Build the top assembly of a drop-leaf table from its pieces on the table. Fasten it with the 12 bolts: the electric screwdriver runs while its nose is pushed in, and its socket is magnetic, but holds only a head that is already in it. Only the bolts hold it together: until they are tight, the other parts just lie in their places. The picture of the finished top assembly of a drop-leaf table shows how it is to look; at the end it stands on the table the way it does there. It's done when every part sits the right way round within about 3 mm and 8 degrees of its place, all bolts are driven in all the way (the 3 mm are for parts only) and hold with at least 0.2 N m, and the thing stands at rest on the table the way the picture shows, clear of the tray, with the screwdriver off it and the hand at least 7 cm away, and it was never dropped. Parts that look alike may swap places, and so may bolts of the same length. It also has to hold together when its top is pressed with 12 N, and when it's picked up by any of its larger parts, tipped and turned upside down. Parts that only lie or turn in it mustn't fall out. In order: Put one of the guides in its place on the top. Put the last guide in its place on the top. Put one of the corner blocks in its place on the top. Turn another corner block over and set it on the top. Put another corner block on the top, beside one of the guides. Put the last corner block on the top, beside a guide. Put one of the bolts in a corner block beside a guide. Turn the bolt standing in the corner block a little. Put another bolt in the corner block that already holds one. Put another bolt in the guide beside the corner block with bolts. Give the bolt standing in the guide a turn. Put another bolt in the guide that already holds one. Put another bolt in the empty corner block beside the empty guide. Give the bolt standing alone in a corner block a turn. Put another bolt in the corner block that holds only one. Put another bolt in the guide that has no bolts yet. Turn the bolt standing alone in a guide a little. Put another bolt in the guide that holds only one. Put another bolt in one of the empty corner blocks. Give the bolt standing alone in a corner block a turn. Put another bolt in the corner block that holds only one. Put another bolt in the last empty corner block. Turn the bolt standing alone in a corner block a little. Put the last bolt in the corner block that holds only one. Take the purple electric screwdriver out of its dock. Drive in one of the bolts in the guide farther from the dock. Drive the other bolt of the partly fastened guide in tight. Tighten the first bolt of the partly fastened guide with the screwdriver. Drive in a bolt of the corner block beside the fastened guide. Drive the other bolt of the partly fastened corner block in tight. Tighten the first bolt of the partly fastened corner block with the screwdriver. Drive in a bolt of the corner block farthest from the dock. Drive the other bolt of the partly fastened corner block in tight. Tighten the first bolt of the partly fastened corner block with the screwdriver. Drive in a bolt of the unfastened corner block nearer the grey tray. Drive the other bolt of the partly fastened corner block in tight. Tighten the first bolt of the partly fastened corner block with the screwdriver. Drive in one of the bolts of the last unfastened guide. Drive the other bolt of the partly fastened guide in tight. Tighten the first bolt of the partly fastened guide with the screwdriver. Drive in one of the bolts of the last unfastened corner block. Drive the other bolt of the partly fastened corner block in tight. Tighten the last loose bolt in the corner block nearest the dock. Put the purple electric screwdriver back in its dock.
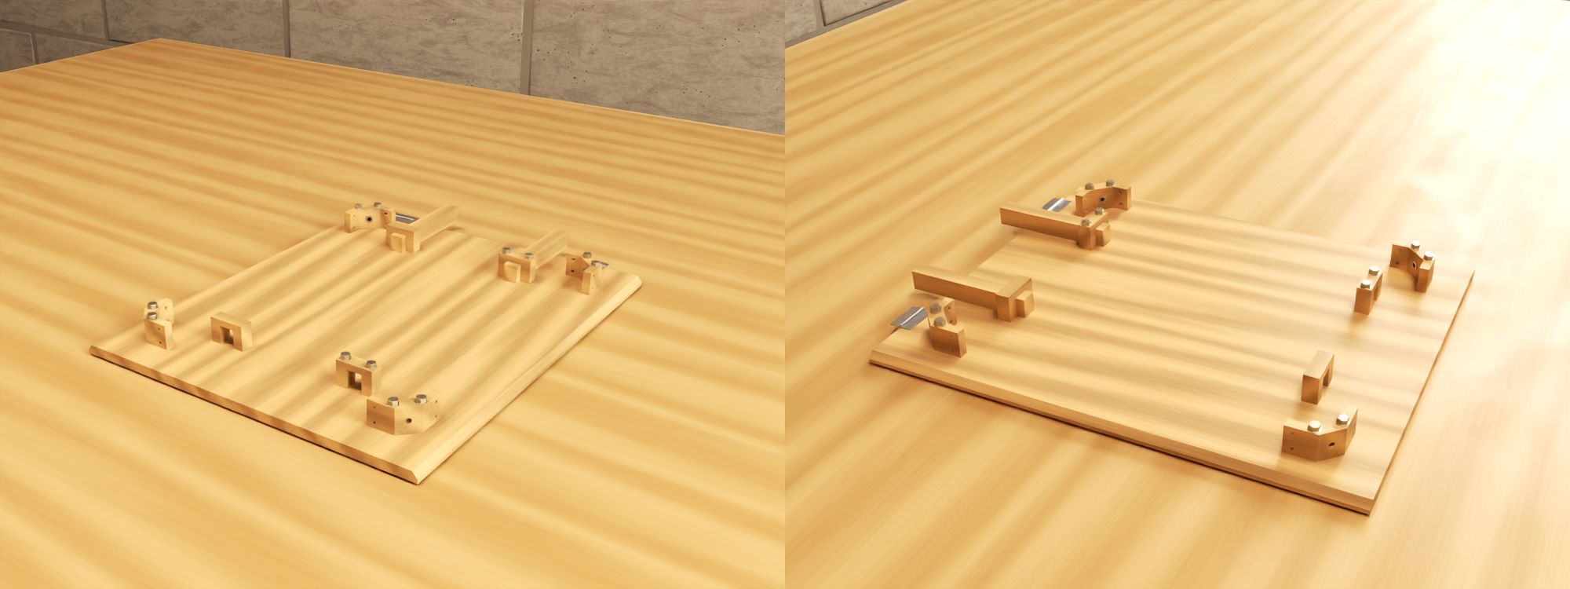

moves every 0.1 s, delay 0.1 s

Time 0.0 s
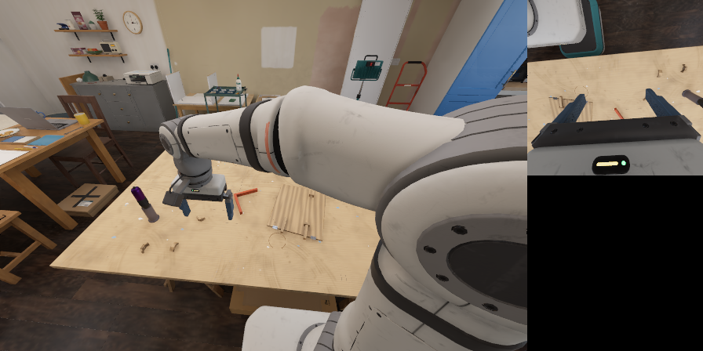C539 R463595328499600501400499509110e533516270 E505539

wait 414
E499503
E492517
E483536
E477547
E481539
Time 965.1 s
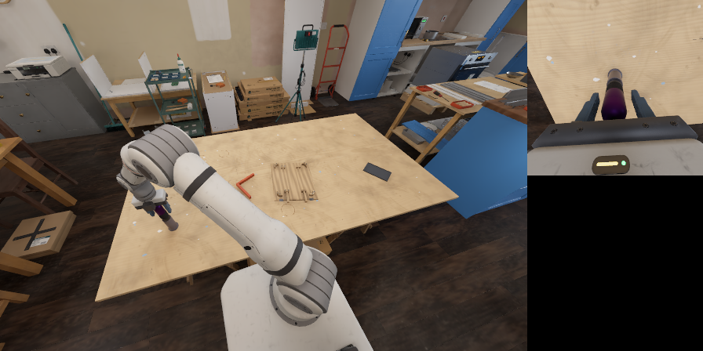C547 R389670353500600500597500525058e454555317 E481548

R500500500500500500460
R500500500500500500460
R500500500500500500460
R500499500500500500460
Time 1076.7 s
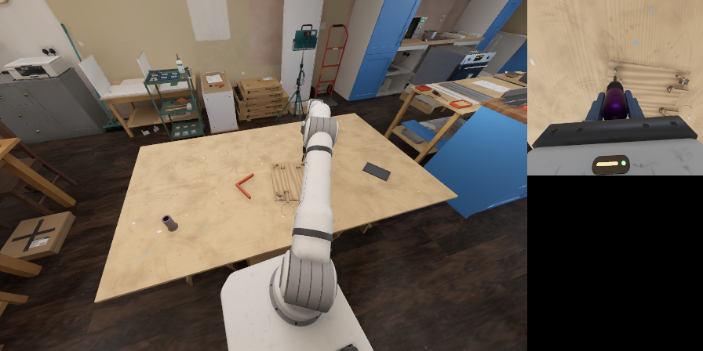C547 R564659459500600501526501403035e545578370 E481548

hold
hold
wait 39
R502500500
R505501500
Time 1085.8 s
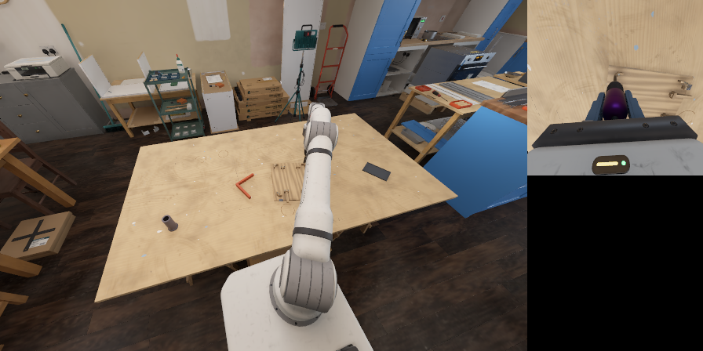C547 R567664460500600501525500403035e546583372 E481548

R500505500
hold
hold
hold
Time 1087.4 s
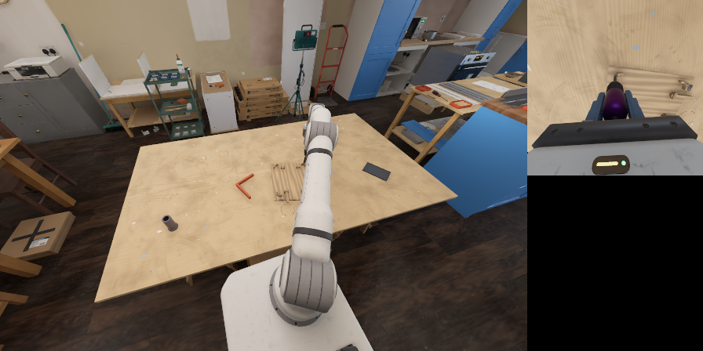C547 R567665460500600501525501403035e546583372 E481548

hold
hold
hold
R500505500
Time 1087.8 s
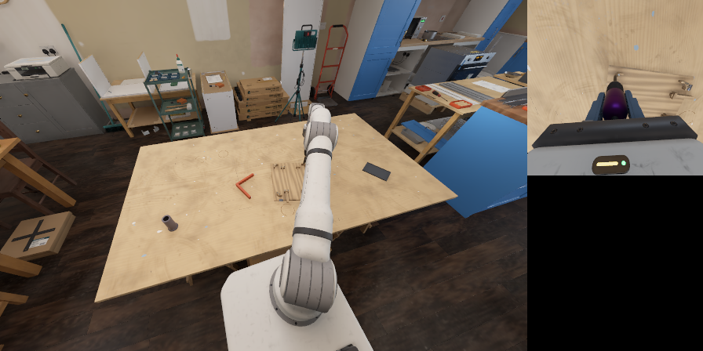C547 R567665460500600501525500403035e546583372 E481548

hold
R500504500
R500502500
R500501500
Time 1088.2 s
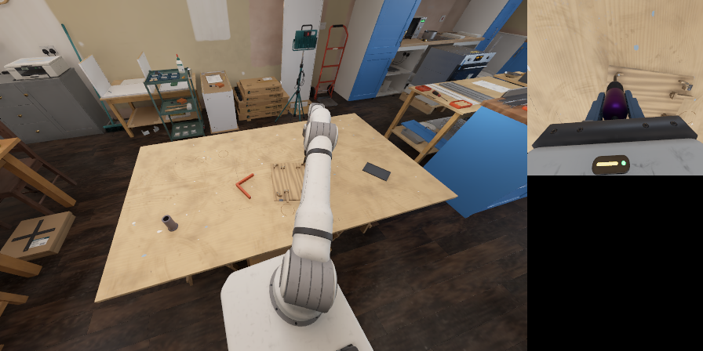C547 R567665460500600500525500403035e546583372 E481548

R500501500
R500501499
hold
hold
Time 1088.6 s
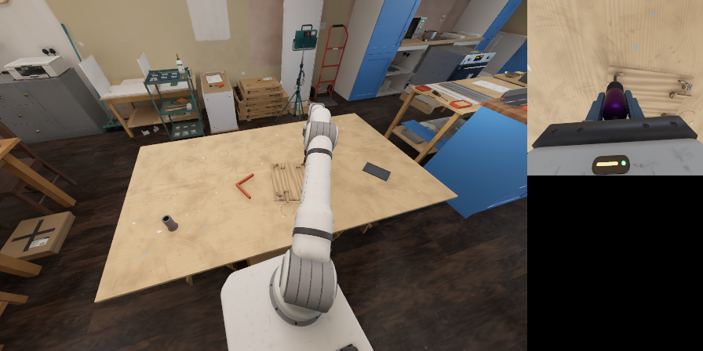C547 R567664460500600501525500403035e546583372 E481548

R500502500
hold
hold
hold
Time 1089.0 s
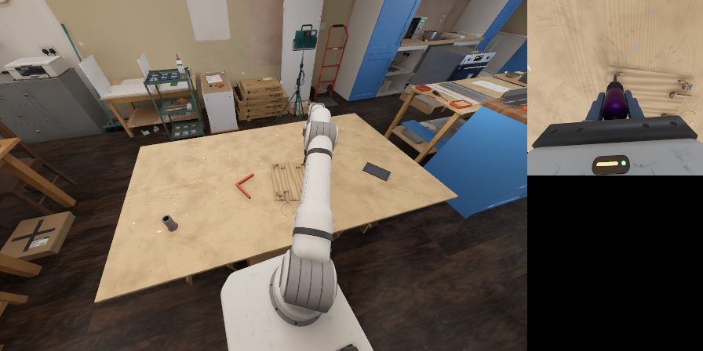C547 R567664460500600501525500403035e546583372 E481548

hold
R498501500500500498500
R496501500500500496500
R493501500500500494500
R492501500500500492500
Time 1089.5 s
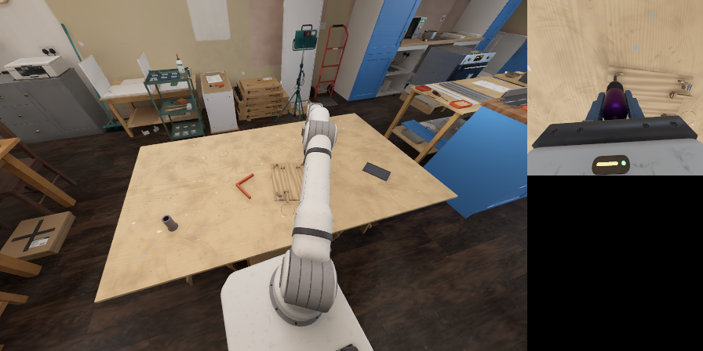C547 R566664460504600501525500403035e545582372 E481548

R490501501499500491500
R488502501499500490500
R488503500499500490500
R489503500499500491500
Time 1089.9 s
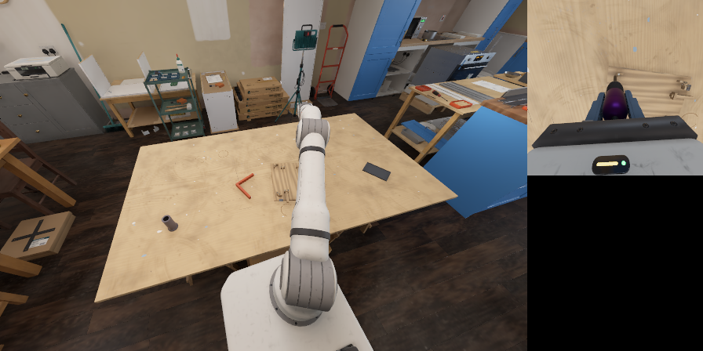C547 R562665460515599500525496403035e539581372 E481548

R489503500499500491500
R489503500499500491500
R490503500500500492500
R491503500500500493500
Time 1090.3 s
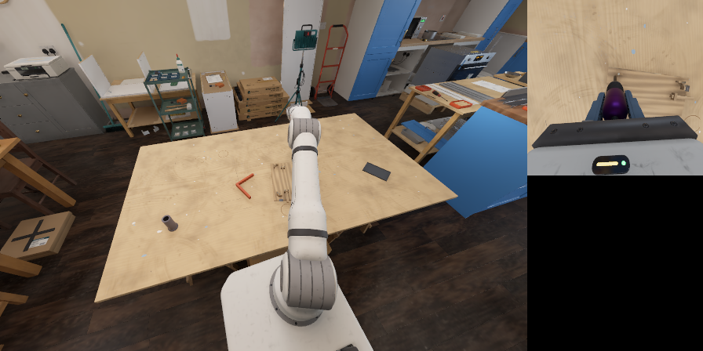C547 R557666461531595499524491403035e533581373 E481548

R493502500499500494500
R494501500499500496500
R497498499500500498500
R498496499
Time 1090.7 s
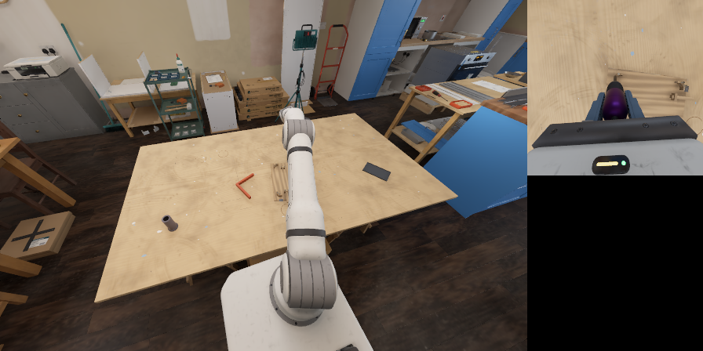C547 R555666461539592498523489403035e529582373 E481548

R499492500
R499489500
R502488499500500501500
R504488498500500503500
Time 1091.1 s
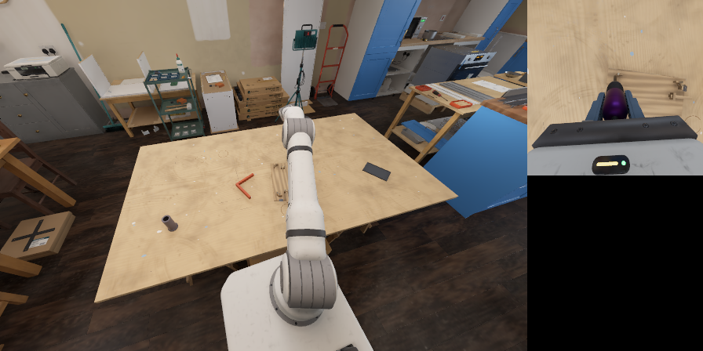C547 R554664460539592499523489403035e528580373 E481548

R510490497500500508500
R515492495501500512500
R519493494501500515500
R520493494501500516500
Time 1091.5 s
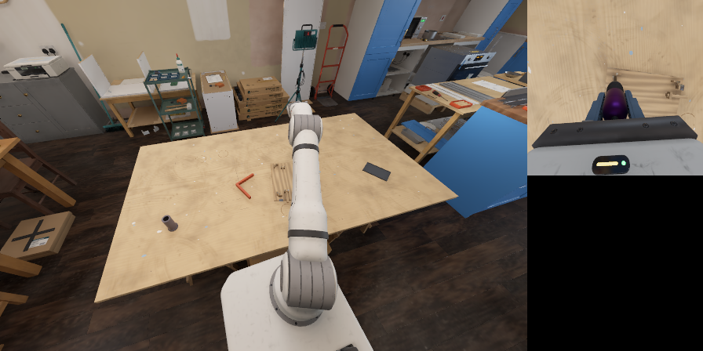C547 R558661459527596499524493403035e532577371 E481548

R519494494501500516500
R517495495501500514500
R512498496501500511500
R508502497500500507500
